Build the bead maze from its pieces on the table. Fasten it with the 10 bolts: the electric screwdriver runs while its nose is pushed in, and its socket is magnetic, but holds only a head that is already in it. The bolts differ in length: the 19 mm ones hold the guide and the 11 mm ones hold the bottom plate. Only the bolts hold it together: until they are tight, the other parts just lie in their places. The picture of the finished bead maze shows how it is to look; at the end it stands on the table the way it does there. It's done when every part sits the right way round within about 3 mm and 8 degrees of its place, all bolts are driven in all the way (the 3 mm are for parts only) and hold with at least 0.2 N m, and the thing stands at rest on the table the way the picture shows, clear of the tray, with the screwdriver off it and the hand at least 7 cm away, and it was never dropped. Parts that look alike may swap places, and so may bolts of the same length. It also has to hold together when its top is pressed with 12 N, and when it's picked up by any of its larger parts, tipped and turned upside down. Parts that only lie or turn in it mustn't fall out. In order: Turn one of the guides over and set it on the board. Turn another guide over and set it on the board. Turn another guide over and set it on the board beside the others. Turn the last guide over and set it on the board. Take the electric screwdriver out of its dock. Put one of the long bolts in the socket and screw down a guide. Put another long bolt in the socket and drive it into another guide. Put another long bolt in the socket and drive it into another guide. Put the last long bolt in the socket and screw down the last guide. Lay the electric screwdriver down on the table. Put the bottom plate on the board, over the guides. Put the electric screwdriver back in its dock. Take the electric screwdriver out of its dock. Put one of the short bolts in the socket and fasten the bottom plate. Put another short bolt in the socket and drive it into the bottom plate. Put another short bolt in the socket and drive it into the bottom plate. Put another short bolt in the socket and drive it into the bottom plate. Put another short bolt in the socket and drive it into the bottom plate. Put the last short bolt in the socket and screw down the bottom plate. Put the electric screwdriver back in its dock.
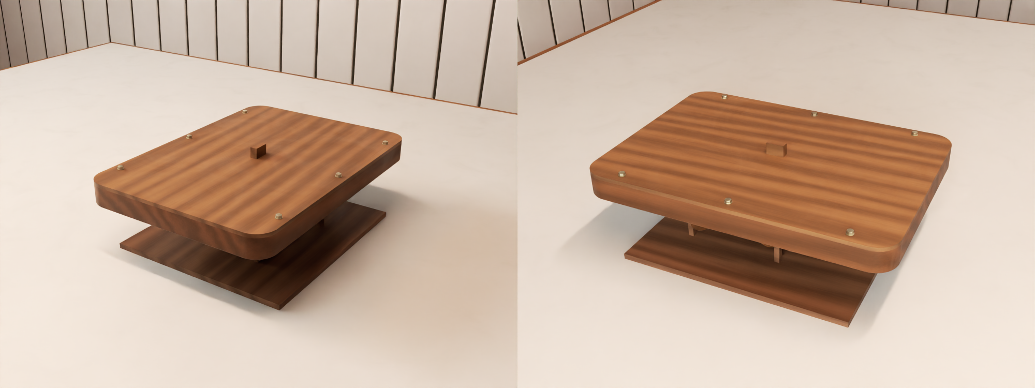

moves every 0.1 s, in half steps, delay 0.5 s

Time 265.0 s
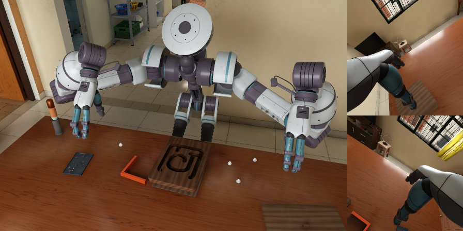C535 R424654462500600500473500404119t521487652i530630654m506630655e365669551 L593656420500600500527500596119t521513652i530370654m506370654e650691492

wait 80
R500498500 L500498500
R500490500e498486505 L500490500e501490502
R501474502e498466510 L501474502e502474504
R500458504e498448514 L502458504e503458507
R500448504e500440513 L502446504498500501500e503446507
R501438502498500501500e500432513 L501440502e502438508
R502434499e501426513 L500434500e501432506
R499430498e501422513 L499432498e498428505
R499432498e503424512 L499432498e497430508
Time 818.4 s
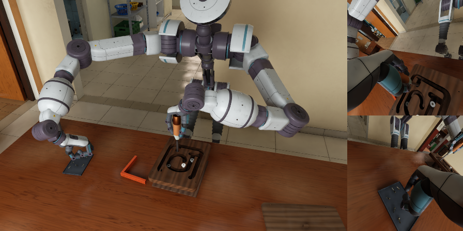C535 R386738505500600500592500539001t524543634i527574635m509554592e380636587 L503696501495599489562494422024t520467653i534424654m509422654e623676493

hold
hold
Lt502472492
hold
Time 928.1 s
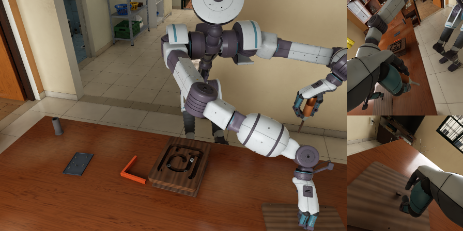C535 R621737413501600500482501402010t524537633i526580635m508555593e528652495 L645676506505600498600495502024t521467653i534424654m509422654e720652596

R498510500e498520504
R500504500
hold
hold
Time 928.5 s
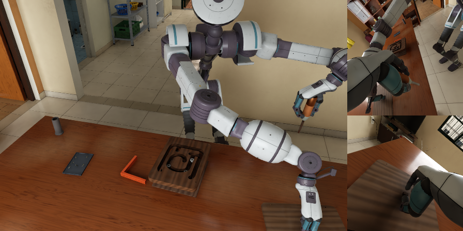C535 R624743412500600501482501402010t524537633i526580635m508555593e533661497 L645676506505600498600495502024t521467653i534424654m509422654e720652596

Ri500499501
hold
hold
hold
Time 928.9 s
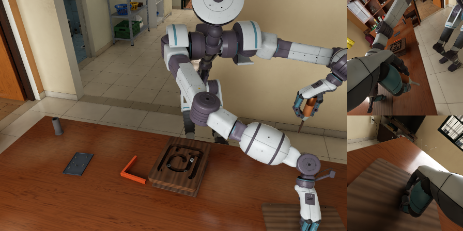C535 R624745411501600500482500402010t524537633i526580635m508555593e532664498 L645676506505600498600495502024t521467653i534424654m509422654e720652596

hold
Rt500501500i500498500
Rt500504500i501496500
Rt500502499i500498499
Rt500505498i501495498m500500497
Rt501508497i501493497m500499496
Rt501508497i502492497 Lt501474492
Rt501507498i501494498m500500496
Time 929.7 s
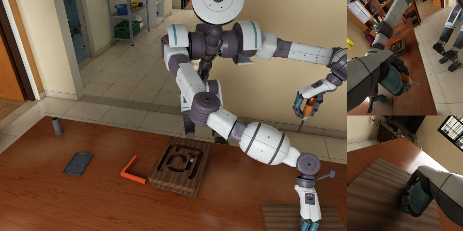C535 R624745411501600500482500402009t524537633i526579635m508555593e532664498 L645676506505600498600495502024t521467653i534424654m509422654e720652596

Rt499496503i499504503m500501504 Lt501474493i497511497m499517493
R500500500t499496503i499503503 Lt503475493i498510497m500513496
R500502500t500499501i500499501m500500502 Lt503475492
Rt500507497i501492497m500500496 Lm500513495
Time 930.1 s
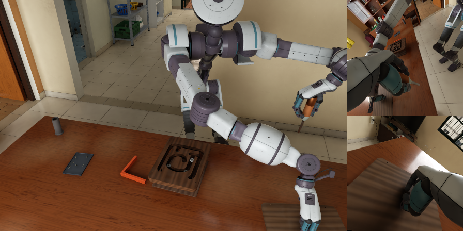C535 R624745412501600500482500402000t525544631i527572633m508554590e532664498 L645676506505600498600495502024t521467653i534424654m509422654e720652596

Rt501509496i502491496 Li498511496m499514494
Rt500508497i501492497m500500496
Rt501507497m500500496 Lt502475492i498513496m499517493
Rm500500496
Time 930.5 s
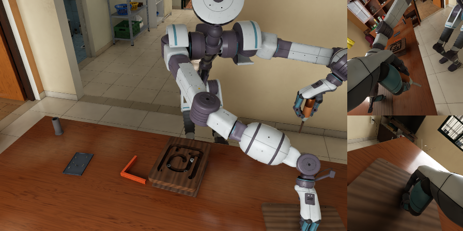C535 R624745412501600500482500402000t524543633i527573634m508554592e532664498 L645676506505600498600495502018t521463653i533426654m509423654e720652596

Rm500500496
Rm500500496
Rm500500496
Li497511496
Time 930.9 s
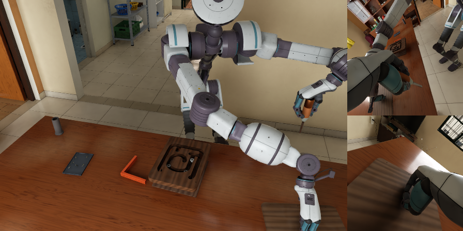C535 R624745411501600500482500402000t525546632i527570634m508554587e532664498 L645676506505600498600495502017t522462652i534426654m509423655e720652596

Rm500501498
Rm500501498
hold
hold
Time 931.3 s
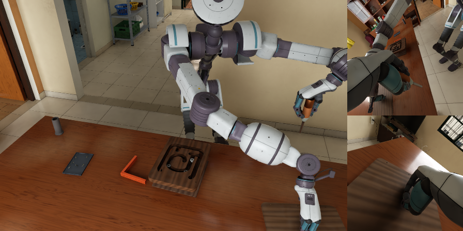C535 R624745411501600500482500402000t524546632i527570634m508555582e532664498 L645676506505600498600495502017t522463653i534427654m509424655e720652596

Re510468495 Lm499516492
hold
R500502500t501508497i501492497 Lm499518491
Lt502473491m499521490
hold
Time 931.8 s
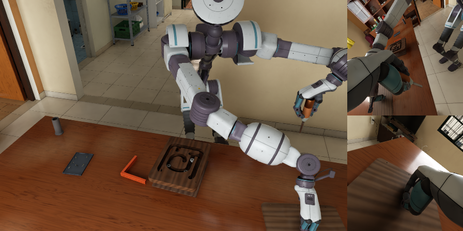C535 R624745411501600500482500402000t524546632i527570634m508556578e532664498 L645676506505600498600495502017t522463653i534427654m509424655e720652596

hold
hold
Lm499521490
hold
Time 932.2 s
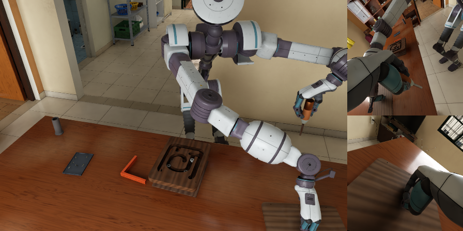C535 R624745412501600500482500402000t524546632i527569634m508556578e533660497 L645676506505600498600495502017t522462653i533428654m509422656e720652596

hold
Li499509497
hold
Lt501474491
hold
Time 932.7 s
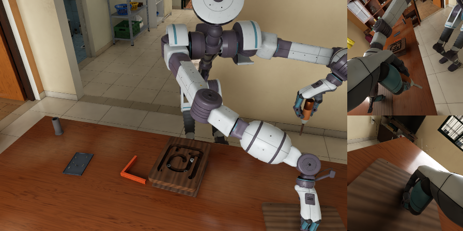C535 R624745412501600500482500402000t524547632i527569634m508556578e533660497 L645676506505600498600495502017t522462653i533428654m508422656e720652596

Lm499522489
hold
hold
hold
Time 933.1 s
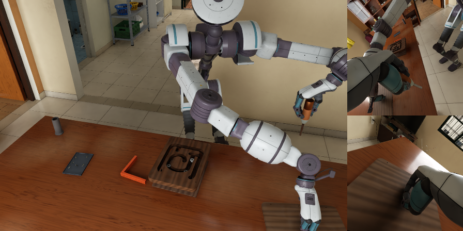C535 R624745412501600500482500402000t524547632i527569634m508556578e533660497 L645676506505600498600495502016t522462653i534429654m508422656e720652596

Li498507498
hold
hold
hold
hold
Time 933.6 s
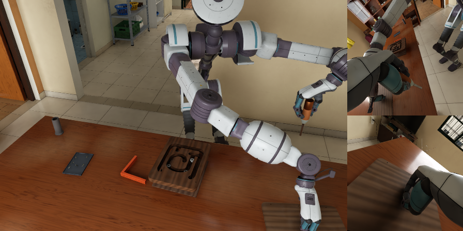C535 R624745412501600500482500402000t524547632i527569634m508556578e533660497 L645676506505600498600495502016t522462653i534429653m508422656e720652596

hold
Lt500475492m500523488
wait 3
Li499506498
Lt503473491i499505498
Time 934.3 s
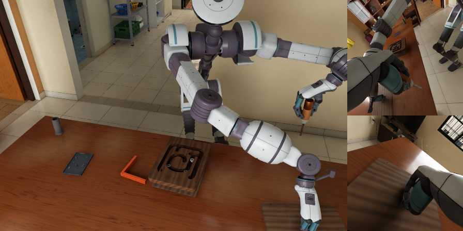C535 R624745412501600500482500402000t524547632i527569634m508556578e533660497 L645676506505600498600495502016t522462653i534429654m508422656e720652596

hold
hold
hold
Lt504473491
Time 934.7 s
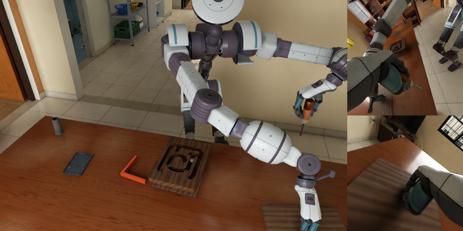C535 R624745412501600500482500402000t524547632i527569634m508556578e533660497 L645676506505600498600495502016t520463653i533430654m509422656e720652596

Lm498524487
hold
Li499504498
hold
Ri502492496
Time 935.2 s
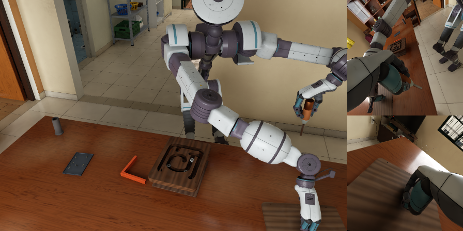C535 R624745412501600500482500402000t524547632i527569634m508556578e533660497 L645676506505600498600495502016t520463653i534431653m510422656e720652596

Lt504473491i498504499
hold
Lm496525486
R500504500 Lt504473491
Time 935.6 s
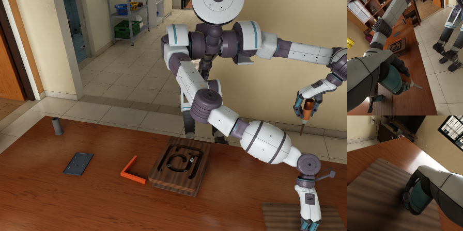C535 R624745412501600500482500402000t524547632i527569634m508556578e533660497 L645676506505600498600495502016t520463653i534430653m511422656e720652596

hold
Rt501508497 Lt501475492i499507498m503522488
Lt499476492i499508497
Lt498476492m503522488
L496504496i498507498
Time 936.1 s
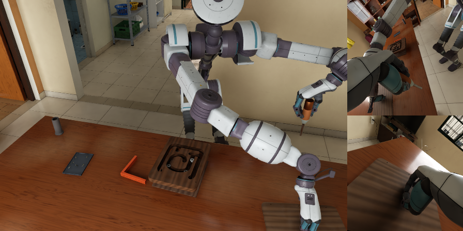C535 R624745412501600500482500402000t525547632i528568634m508556578e533660497 L645676506505600498600495502017t521463653i533430654m509422656e719652596

L490512491498500502500i498505498
L479526483494500504500
L473536475492500506500
L464546470490500508500
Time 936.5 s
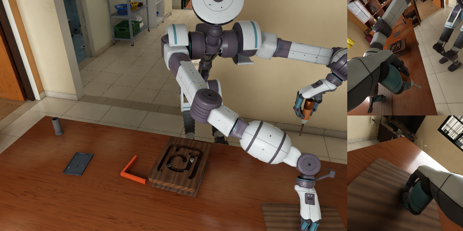C535 R624745412501600500482500402000t525547632i528569635m508556578e533660497 L645676506505600498600495502016t524461653i534429654m508422656e720652596

L462550466489500511500
L464552468488500509500
L469552474490500506500
L477554481492500506500
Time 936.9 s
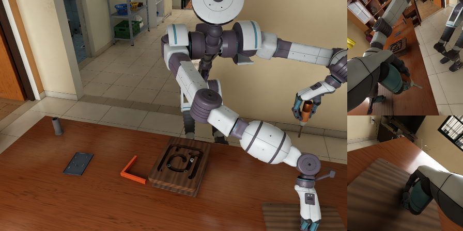C535 R624745412501600500482500402000t525547632i528569635m508556578e533660497 L643678504504600497600496502016t522462653i534430654m509422656e719653595

L485554489i498504499
L494550494
L498542498
L500532500
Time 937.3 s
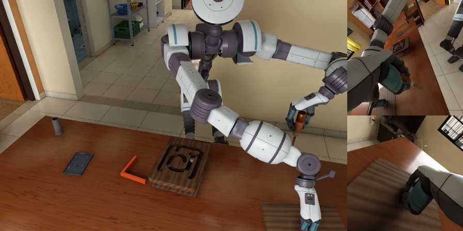C535 R624745412501600500482500402000t525547632i528569635m508556578e533660497 L635689498498599490600503502016t522462653i534429654m509422656e718659593

L500522500
L500510500
hold
Lt500476492
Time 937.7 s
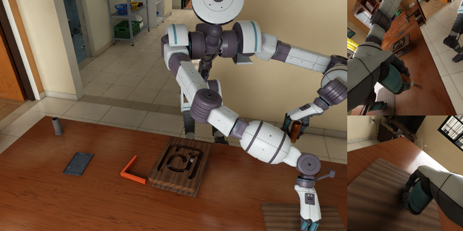C535 R624745412501600500482500402000t525547632i528569635m508556578e533660497 L632700495495599487600505502016t522462653i534429654m509422656e717663592

Rt502508497
hold
L500502500
L500506500
